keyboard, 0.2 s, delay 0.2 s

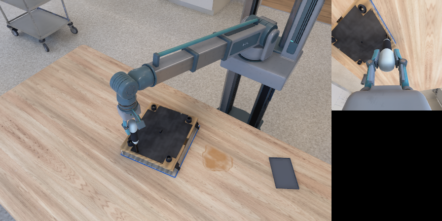R -141 786 589, 1 100 0, -83 1 -56, 36. Base. Camera 1032, -1 76 65, 100 2 0

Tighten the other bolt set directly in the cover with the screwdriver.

> f1 x36
